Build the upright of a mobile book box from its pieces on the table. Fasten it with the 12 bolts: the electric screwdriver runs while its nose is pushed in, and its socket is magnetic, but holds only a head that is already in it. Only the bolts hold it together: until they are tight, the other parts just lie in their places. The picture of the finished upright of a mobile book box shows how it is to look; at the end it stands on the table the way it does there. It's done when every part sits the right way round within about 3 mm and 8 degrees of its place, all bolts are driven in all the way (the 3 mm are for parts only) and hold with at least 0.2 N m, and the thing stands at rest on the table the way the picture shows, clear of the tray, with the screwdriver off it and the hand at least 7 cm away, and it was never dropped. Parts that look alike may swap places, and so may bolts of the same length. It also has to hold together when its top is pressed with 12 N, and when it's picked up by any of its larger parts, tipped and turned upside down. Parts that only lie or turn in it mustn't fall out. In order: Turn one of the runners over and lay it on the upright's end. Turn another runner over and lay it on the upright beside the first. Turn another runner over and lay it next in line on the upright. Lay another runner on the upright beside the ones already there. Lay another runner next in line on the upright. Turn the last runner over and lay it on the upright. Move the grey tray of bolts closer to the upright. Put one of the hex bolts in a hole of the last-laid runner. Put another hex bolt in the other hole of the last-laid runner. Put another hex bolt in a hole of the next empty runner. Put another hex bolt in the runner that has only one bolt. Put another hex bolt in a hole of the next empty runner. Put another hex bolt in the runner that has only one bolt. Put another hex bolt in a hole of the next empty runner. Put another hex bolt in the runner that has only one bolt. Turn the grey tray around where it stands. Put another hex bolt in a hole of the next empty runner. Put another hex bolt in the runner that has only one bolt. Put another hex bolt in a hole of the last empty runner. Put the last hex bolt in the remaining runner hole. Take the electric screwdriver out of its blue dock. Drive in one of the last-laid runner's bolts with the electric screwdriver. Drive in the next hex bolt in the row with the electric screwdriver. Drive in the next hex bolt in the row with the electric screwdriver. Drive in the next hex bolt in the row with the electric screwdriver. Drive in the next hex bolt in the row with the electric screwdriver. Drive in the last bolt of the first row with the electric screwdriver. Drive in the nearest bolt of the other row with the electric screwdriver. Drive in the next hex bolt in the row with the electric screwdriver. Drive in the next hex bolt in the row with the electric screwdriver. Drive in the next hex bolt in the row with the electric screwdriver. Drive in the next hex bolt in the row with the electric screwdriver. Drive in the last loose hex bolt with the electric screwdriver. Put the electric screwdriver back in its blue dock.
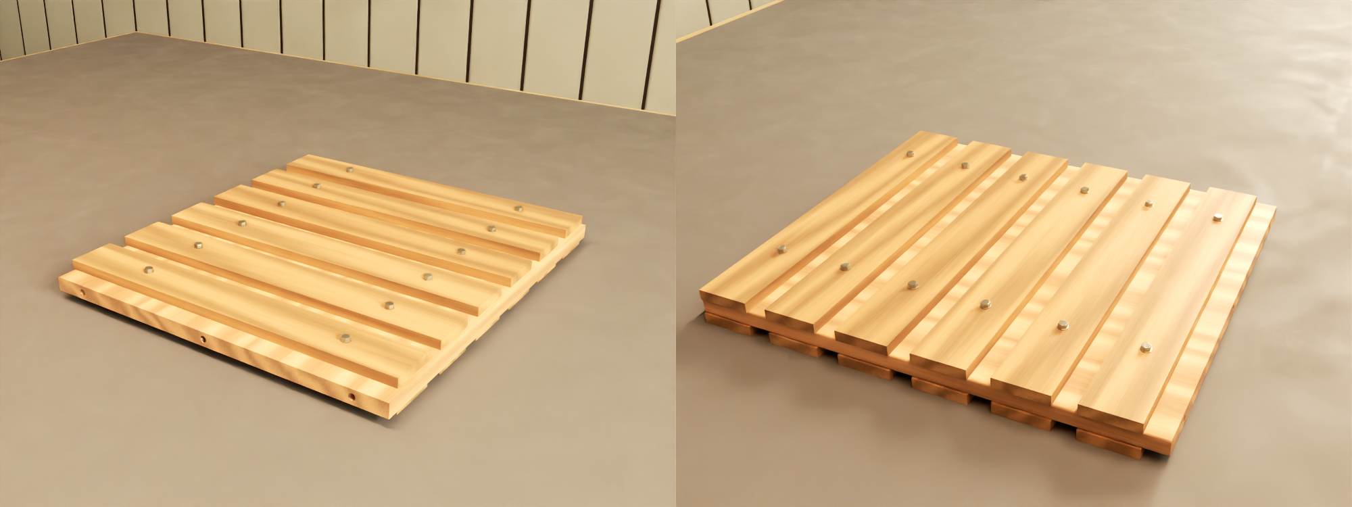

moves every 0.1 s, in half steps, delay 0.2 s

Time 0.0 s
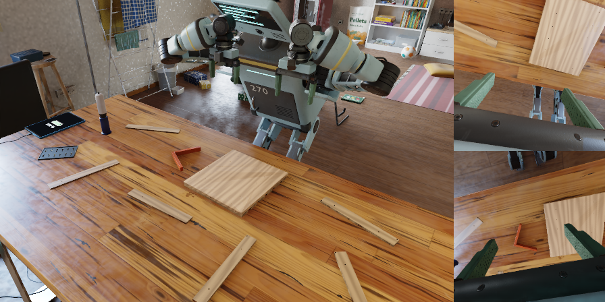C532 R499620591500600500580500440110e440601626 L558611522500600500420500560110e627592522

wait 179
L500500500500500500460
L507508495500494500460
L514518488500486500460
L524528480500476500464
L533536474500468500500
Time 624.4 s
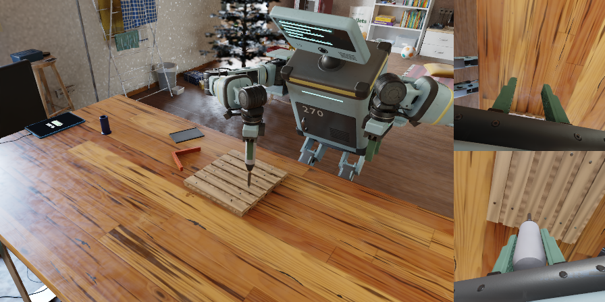C532 R523658507501600500514500599037e491617576 L612637473500600501437500422041e686605471

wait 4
R498502502
R498504502
R500504500
R502504500
R502504500
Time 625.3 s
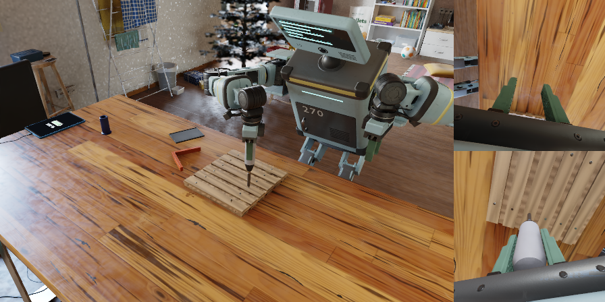C532 R523659507501600500515500599037e491617576 L612637473500600501437500422041e686605471

R500504500
R500498500
hold
hold
hold
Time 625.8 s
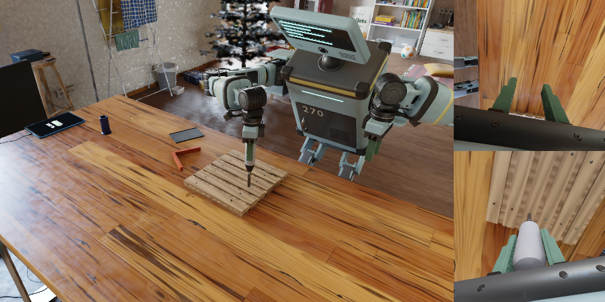C532 R523659507501600500515500599037e491618576 L612637473500600501437500422041e686605471

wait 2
R500500500
R500504500
R500508500
R500512500
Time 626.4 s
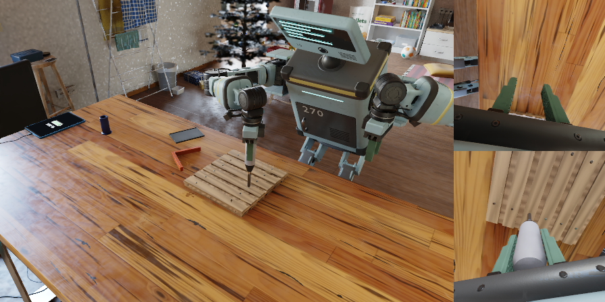C532 R523659507501600500514500599037e491618576 L612637473500600501437500422041e686605471

hold
R500510500
R500510502
R500512500
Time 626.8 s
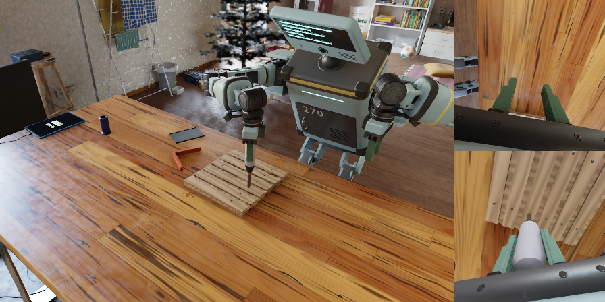C532 R523660507501600500514500599037e491618576 L612637473500600501437500422041e686605471

R500510500
R500510500
R500512500
hold
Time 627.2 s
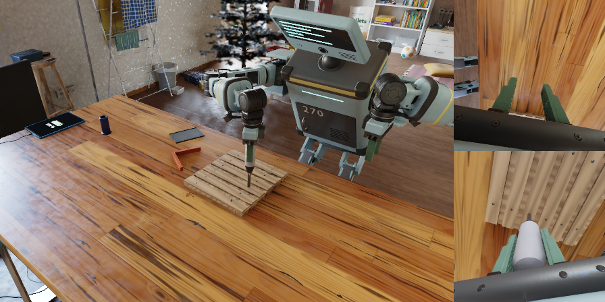C532 R523661507501600500515500599037e491618576 L612637473500600501437500422041e686605471

hold
R500512500
hold
hold
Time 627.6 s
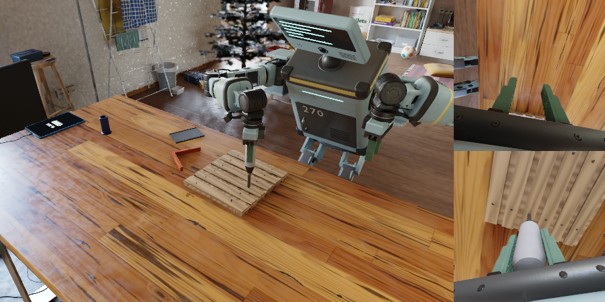C532 R523661507501600500514500599037e491619576 L612637473500600501437500422041e686605471

R498514500
hold
hold
hold
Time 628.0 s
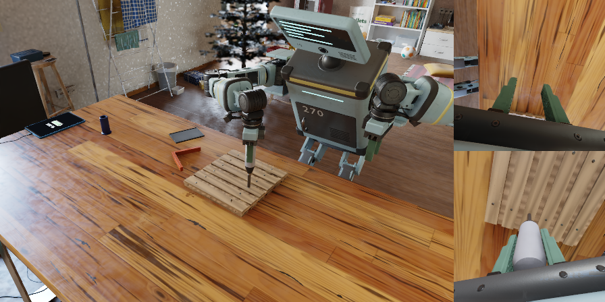C532 R523661507501600500514500599037e491619576 L612637473500600501437500422041e686605471

hold
hold
R500512502
hold
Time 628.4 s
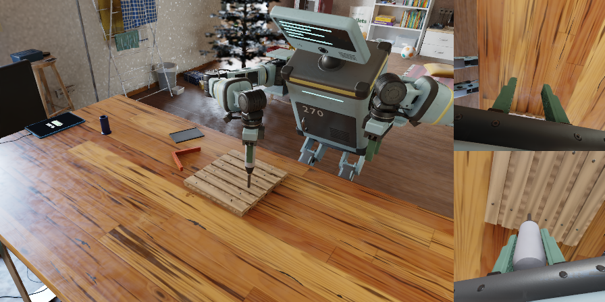C532 R523661507501600500514500599037e491619576 L612637473500600501437500422041e686605471

R500514500
hold
R500512500
hold
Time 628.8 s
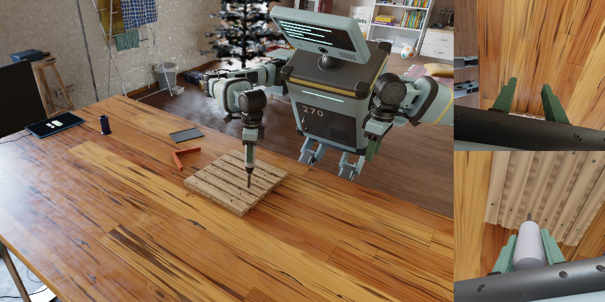C532 R523662507500600500514500599037e491619576 L612637473500600501437500422041e686605471

hold
R500512500
hold
hold
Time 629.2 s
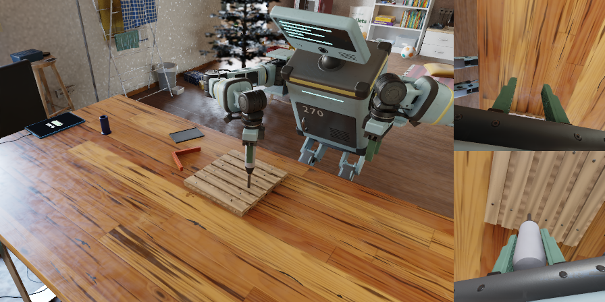C532 R523662507501600500514500599037e491619576 L612637473500600501437500422041e686605471

R500512500
hold
R500512502
hold
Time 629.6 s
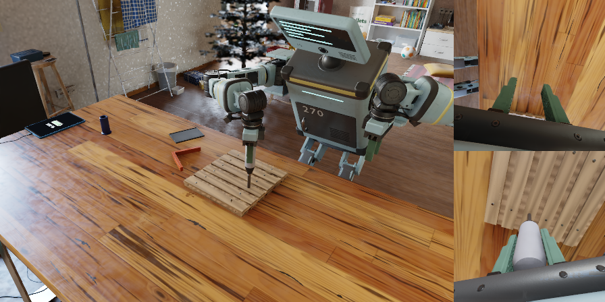C532 R523662507501600500514500599037e491619576 L612637473500600501437500422041e686605471

R500514500
R500512500
hold
hold
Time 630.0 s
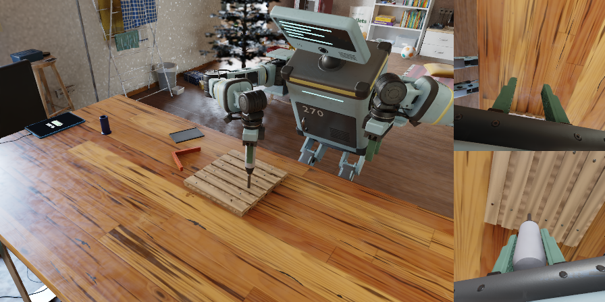C532 R523662507500600500514500599037e491619576 L612637473500600501437500422041e686605471

R500512500
hold
R498514500
hold
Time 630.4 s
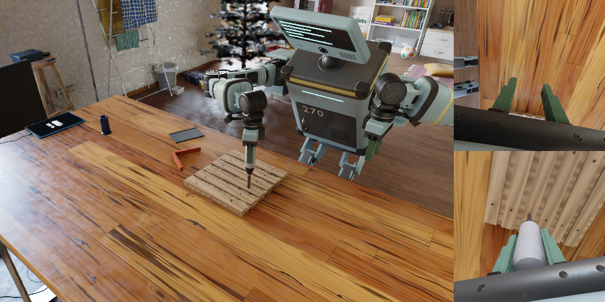C532 R523662507500600500514500599037e491619576 L612637473500600501437500422041e686605471

hold
hold
hold
hold
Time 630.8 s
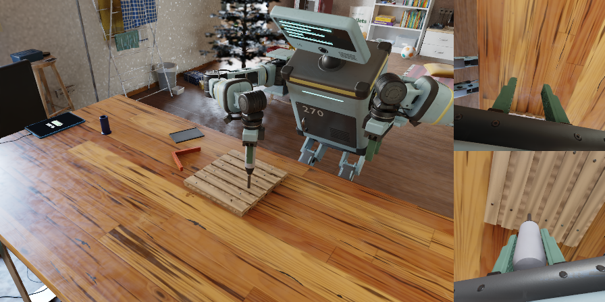C532 R523662507501600500514500599037e491619576 L612637473500600501437500422041e686605471

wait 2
R500512500
R500498500
R498478500
R486470485
R472470464
R467482457
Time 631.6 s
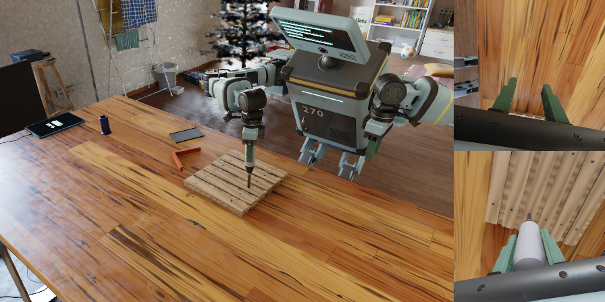C532 R522659506501600500514500599037e491618576 L612637473500600501437500422041e686605471

R469492460
R477500473
R488506486
R495506495
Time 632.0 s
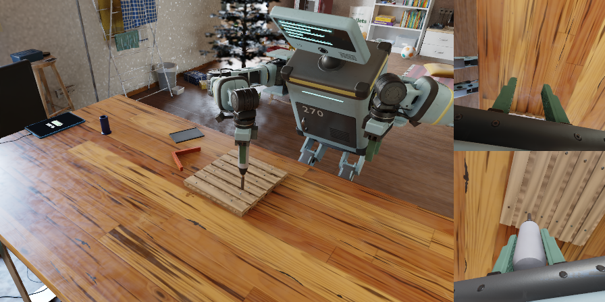C532 R515657498501600500514499599037e495616571 L612637473500600501437500422041e686605471

hold
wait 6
R500500500
R500502500
R500504502
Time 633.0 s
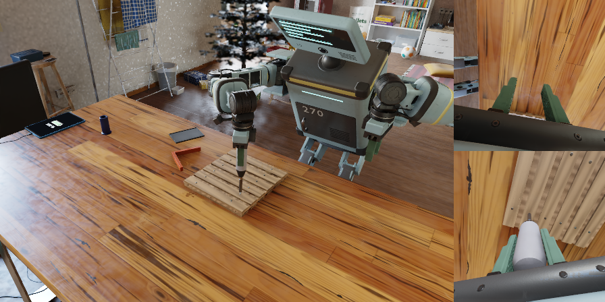C532 R515658497501600500514500599037e495617571 L612637473500600501437500422041e686605471

R500504502
R500504500
R500504500
R500504500
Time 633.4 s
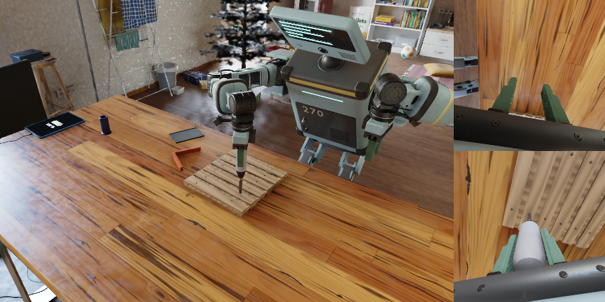C532 R515659497501600500515500599037e495617571 L612637473500600501437500422041e686605471

R500498500
hold
hold
hold
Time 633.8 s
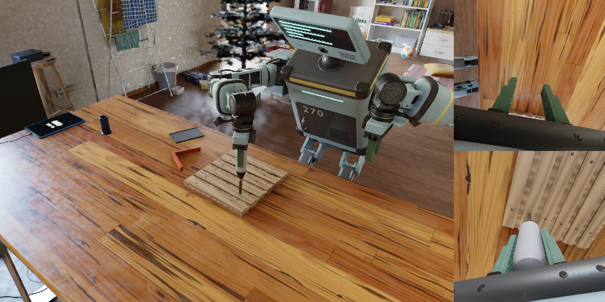C532 R515659497501600500515500599037e495617571 L612637473500600501437500422041e686605471

hold
hold
hold
R502500500
